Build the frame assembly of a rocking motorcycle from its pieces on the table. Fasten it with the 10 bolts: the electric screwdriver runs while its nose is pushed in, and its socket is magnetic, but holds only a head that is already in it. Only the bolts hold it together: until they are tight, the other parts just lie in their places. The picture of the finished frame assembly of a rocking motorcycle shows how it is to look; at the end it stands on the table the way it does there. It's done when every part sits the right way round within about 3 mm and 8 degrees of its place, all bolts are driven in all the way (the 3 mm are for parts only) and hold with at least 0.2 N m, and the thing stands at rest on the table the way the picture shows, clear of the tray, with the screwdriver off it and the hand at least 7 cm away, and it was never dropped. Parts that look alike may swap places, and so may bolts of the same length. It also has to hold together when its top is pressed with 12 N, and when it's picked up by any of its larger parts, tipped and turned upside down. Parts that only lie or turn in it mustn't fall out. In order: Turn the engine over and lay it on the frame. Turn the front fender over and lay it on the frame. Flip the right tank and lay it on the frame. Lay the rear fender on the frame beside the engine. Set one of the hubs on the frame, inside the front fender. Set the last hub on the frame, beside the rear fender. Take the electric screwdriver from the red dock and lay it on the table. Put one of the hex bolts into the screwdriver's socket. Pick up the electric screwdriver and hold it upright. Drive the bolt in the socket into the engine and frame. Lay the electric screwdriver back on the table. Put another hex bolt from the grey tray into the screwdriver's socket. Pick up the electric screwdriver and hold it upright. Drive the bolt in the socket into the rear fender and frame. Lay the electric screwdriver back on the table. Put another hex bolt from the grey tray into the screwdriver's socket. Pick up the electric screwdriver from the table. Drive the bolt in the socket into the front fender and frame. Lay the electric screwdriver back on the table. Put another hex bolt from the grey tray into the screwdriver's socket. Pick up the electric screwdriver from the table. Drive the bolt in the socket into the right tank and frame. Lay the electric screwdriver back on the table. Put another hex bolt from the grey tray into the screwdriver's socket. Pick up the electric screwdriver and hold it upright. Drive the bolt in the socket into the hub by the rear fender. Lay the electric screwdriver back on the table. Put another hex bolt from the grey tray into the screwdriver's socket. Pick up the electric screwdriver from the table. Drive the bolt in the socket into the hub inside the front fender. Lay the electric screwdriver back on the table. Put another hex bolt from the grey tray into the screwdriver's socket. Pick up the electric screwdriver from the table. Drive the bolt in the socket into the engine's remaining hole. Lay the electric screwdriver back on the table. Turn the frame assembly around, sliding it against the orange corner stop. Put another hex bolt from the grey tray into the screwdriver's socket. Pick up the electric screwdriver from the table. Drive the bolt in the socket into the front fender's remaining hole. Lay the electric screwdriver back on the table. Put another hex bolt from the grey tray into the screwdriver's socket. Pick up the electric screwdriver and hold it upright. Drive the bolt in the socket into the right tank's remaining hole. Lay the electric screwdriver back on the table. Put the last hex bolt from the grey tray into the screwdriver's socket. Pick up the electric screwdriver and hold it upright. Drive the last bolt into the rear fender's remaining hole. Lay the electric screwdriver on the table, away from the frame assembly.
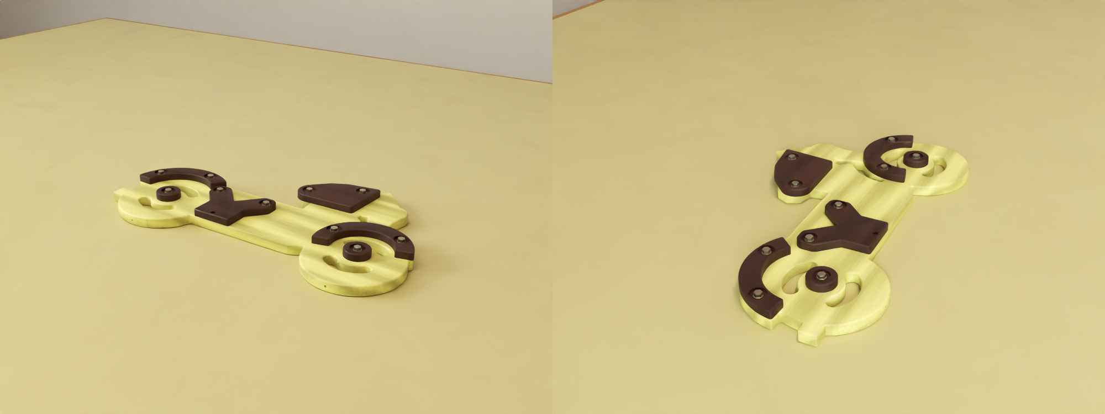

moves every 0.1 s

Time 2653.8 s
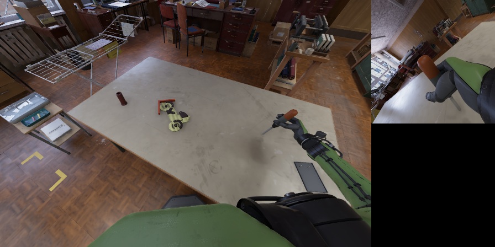C554 R629630355430522568571512569036t514521625i524571625m506572625r490542558e620588245 E495554

R498500502496501496500
R498500502496502496500
R498500502496502496500
R498500501497501496500
R498500501497501496500
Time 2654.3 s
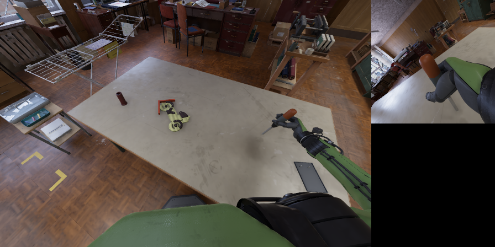C554 R628630356434531568574511566036t514521625i524571625m506572625r490542558e622584244 E495554

R498500501496502496500
R498500502496502496500
R498501501497502496500
R498500501498502496500
hold
